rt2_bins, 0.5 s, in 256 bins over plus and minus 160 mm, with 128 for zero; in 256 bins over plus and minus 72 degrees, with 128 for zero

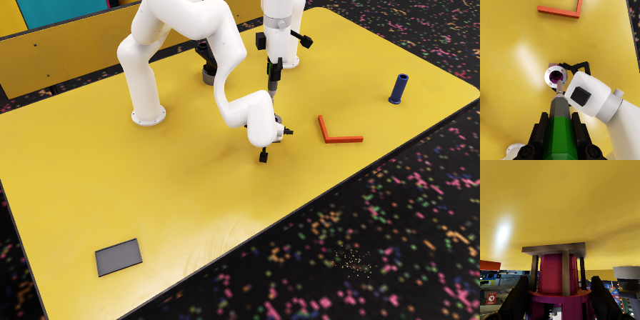R 417 -37 812, -53 59 -60, -74 -67 0, 72. L 413 -38 1040, 1 1 -100, 92 -40 1, 28. Camera 1148 -681 1674, -56 40 -73, 57 82 1

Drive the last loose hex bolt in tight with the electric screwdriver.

0 128 128 128 128 128 128 78 134 117 126 128 128 128 255
